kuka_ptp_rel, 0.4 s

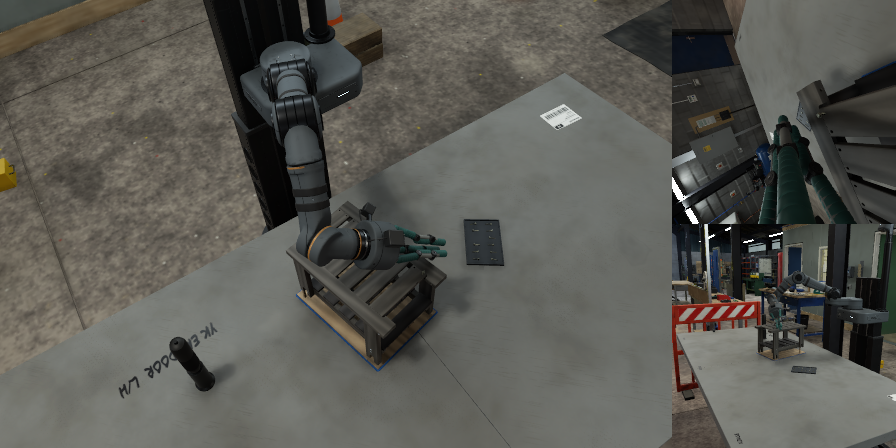R joints 21 1 59 82 40 85 -106, 679 19 234, 23 83 -50, 42 -55 -72, 13. Torso joints 802. Base. Camera 1176 -459 1242, -54 26 -80, 53 84 -8

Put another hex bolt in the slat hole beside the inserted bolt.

PTP_REL {A1 -6.63, A2 -2.84, A3 -10.12, A4 11.99, A5 2.14, A6 -19.21, A7 -14.86}
